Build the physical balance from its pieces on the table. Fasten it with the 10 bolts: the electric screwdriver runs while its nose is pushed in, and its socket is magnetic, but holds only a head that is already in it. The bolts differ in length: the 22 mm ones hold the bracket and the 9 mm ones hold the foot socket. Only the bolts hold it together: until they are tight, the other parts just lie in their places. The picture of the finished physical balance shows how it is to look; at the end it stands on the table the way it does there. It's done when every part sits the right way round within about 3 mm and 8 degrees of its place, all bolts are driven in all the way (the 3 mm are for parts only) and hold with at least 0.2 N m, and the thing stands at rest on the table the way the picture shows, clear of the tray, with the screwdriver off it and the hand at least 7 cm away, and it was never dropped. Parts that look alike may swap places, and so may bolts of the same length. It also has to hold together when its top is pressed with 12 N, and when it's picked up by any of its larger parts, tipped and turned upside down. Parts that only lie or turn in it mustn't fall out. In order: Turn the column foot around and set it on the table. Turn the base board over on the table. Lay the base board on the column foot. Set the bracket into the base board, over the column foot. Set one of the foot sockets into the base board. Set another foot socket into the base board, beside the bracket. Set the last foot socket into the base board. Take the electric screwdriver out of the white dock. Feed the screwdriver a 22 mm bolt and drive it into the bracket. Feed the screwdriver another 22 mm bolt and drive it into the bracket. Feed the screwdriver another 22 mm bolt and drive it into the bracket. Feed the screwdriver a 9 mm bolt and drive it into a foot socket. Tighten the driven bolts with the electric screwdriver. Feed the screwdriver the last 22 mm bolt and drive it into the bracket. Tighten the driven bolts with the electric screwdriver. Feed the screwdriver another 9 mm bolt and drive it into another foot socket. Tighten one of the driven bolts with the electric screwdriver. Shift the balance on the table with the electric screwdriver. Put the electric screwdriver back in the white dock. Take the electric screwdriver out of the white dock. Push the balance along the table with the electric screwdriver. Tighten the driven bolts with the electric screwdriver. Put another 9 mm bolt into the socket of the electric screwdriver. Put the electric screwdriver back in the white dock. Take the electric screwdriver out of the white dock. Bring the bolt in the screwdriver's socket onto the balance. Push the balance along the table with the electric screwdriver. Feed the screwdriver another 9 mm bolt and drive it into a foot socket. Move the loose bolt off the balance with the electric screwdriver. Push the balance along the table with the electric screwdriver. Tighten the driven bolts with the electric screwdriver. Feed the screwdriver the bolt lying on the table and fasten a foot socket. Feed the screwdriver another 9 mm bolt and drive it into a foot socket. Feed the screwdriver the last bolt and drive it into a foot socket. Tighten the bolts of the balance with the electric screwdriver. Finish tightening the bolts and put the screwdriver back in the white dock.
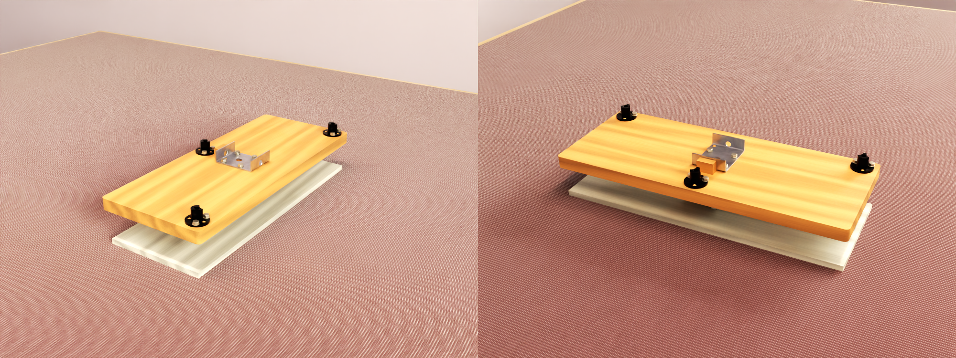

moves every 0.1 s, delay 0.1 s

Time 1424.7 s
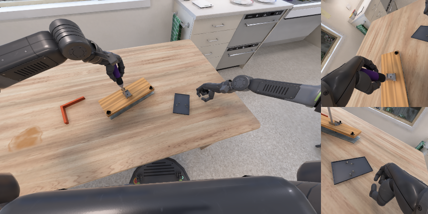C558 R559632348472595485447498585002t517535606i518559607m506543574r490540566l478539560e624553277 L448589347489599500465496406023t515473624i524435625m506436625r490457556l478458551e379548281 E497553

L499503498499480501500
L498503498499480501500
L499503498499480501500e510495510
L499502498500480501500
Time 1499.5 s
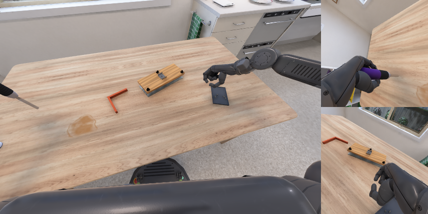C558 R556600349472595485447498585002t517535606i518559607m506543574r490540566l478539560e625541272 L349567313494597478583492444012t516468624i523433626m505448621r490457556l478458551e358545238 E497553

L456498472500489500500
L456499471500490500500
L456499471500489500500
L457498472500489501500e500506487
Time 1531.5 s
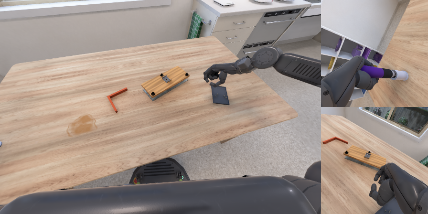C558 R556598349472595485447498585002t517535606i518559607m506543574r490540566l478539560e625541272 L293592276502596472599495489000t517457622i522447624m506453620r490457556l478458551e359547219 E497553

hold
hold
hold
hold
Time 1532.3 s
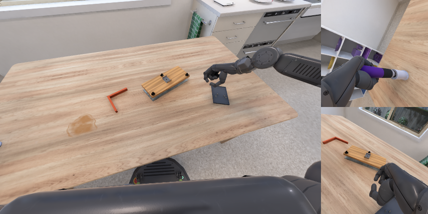C558 R556599349472595485447498585002t517535606i518559607m506543574r490540566l478539560e625541272 L294592275502596473599495489000t517457622i522447624m506453620r490457556l478458551e359547218 E497553

hold
hold
hold
hold
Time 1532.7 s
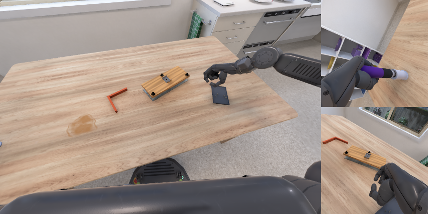C558 R560600349472595485447498585002t517535606i518559607m506543574r490540566l478539560e629542272 L297594275502596473599495488000t517457622i522447624m506453620r490457556l478458551e363549218 E497553

L502497501
L501497500
L501497498
hold
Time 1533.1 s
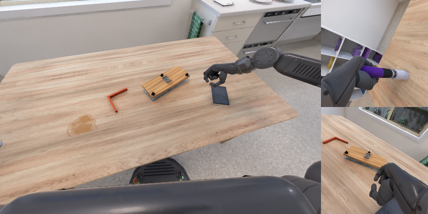C558 R560600349472595485447498585002t517535606i518559607m506543574r490540566l478539560e629542272 L297594275502596473599495488000t517457622i522447624m506453620r490457556l478458551e363549218 E497553

hold
hold
hold
Lt502485494
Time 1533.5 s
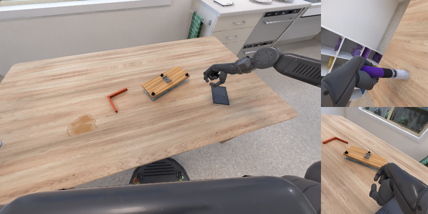C558 R560600349472595485447498585002t517535606i518559607m506543574r490540566l478539560e629542272 L297594274502596474599495488000t517457622i522447624m506453620r490457556l478458551e363548217 E497553

hold
hold
hold
hold
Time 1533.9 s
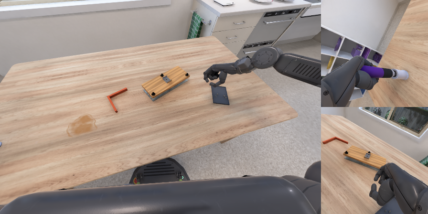C558 R560600349472595485447498585002t517535606i518559607m506543574r490540566l478539560e629542272 L297594274502596474599495488000t517457622i522447624m506453620r490457556l478458551e363548217 E497553

hold
hold
hold
hold
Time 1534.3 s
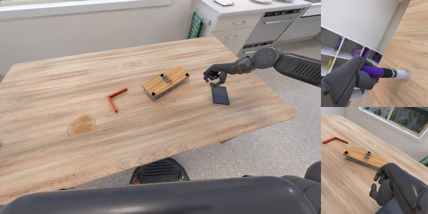C558 R560600349472595485447498585002t517535606i518559607m506543574r490540566l478539560e629542272 L297594274502596474599495488000t517457622i522447624m506453620r490457556l478458551e363548217 E497553

L501497500
L501497498
L501497498
L501497499t502484493i499512495m500503499
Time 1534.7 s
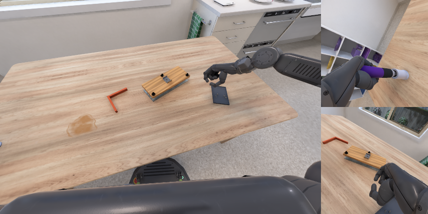C558 R560600349472595485447498585002t517535606i518559607m506543574r490540566l478539560e629542272 L297593274502597474599495488000t517457622i522447624m506453620r490457556l478458551e363548217 E497553

hold
hold
hold
hold
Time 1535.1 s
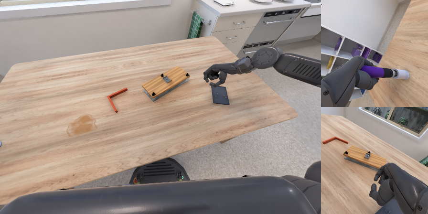C558 R560600349472595485447498585002t517535606i518559607m506543574r490540566l478539560e629542272 L297593274502597474599495488000t517457622i523447624m506454621r490457556l478458551e363548216 E497553

L501498501
L501498500
L501499499
L502500499
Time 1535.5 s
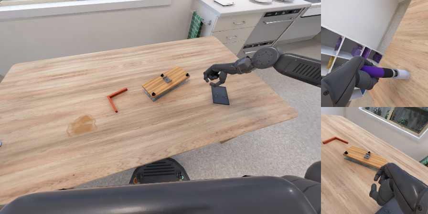C558 R560600349472595485447498585002t517535606i518559607m506543574r490540566l478539560e629542272 L297593273502597474599495488000t517457622i523447624m506454621r490457556l478458551e363548216 E497553

L502501500
L501502500i497513494
L501502500
L501501501
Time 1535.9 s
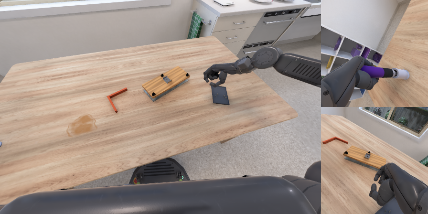C558 R560600349472595485447498585002t517535606i518559607m506543574r490540566l478539560e629542272 L297595273502597474599495488000t517457622i522447624m506454621r490457556l478458551e363548215 E497553

L501501501t502484494i498512495
L501502500
L501498500500500500500
L501497500501500500500
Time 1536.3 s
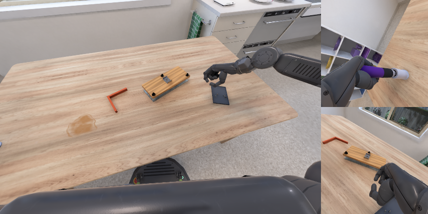C558 R556599349472595485447498585002t517535606i518559607m506543574r490540566l478539560e625541272 L293594273502597474599495488000t517457622i522447624m506454621r490457556l478458551e359547215 E497553

Li498513494
L501498500
L501498500501500499500
Lt502484493
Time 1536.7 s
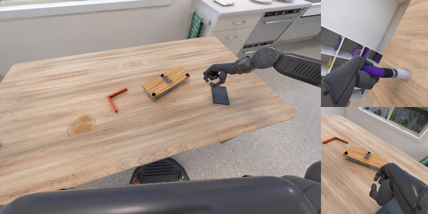C558 R560600349472595485447498585002t517535606i518559607m506543574r490540566l478539560e629542272 L297595273501597474599496488000t518457622i523448624m506454621r490457556l478458551e363548215 E497553

hold
hold
hold
hold
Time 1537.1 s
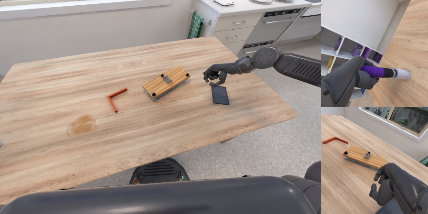C558 R560600349472595485447498585002t517535606i518559607m506543574r490540566l478539560e629542272 L297595273501596474599495488000t518457622i524447624m506454621r490457556l478458551e363548216 E497553

hold
hold
hold
hold
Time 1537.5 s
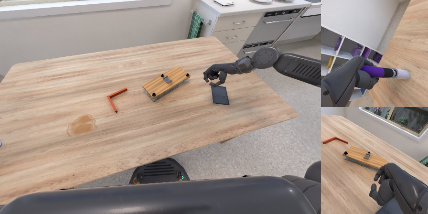C558 R560600349472595485447498585002t517535606i518559607m506543574r490540566l478539560e629542272 L297595273501596474599495488000t518457622i524447624m506454621r490457556l478458551e363548216 E497553

Lt503484493
hold
hold
hold
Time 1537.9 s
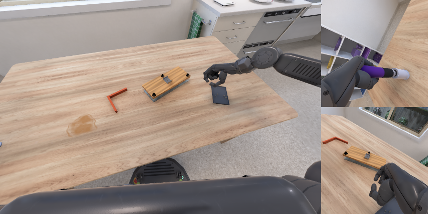C558 R560600349472595485447498585002t517535606i518559607m506543574r490540566l478539560e629542272 L297595273501596474599495488000t518457622i524447624m506454620r490457556l478458551e363548216 E497553

hold
Li496514493
hold
Li498513494
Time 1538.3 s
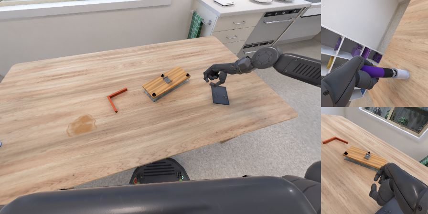C558 R560600349472595485447498585002t517535606i518559607m506543574r490540566l478539560e629542272 L297595273502597474599495488000t517457622i521448624m506454620r490457556l478458551e363548216 E497553

Li501509496
hold
Li498510496
hold
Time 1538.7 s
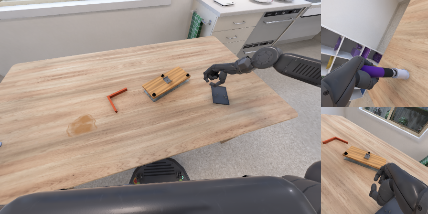C558 R560600349472595485447498585002t517535606i518559607m506543574r490540566l478539560e629542272 L297595273502596474599495488000t518457622i523448624m506454620r490457556l478458551e363548216 E497553

hold
hold
hold
hold
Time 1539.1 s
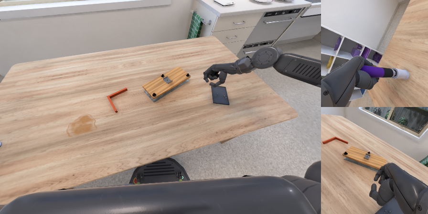C558 R560600349472595485447498585002t517535606i518559607m506543574r490540566l478539560e629542272 L297595273502597474599495488000t518457622i522447624m506454620r490457556l478458551e363548216 E497553

hold
hold
hold
hold
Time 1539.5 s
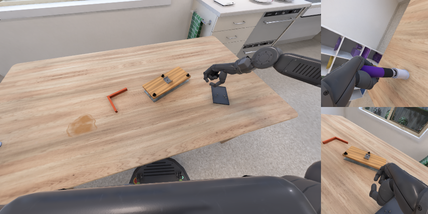C558 R560600349472595485447498585002t517535606i518559607m506543574r490540566l478539560e629542272 L297595273502597474599495488000t518457622i522447624m506454620r490457556l478458551e363548216 E497553

hold
hold
hold
hold
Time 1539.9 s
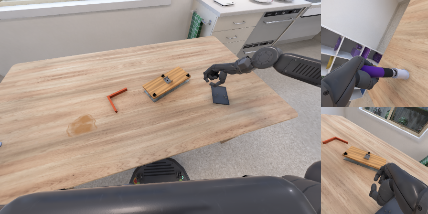C558 R560600349472595485447498585002t517535606i518559607m506543574r490540566l478539560e629542272 L297595273502597474599495488000t518457622i522447624m506454620r490457556l478458551e363548216 E497553

Li498511495
hold
hold
Lt504485493
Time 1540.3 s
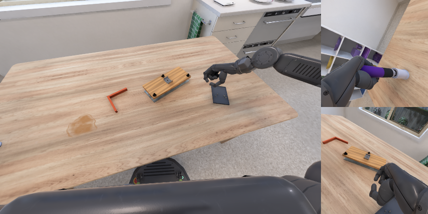C558 R560600349472595485447498585002t517535606i518559607m506543574r490540566l478539560e629542272 L297595273502597474599495488000t518457622i522448624m506454620r490457556l478458551e363548216 E497553

hold
Lt504485494
L501498501500500500500
L501497502499500500500
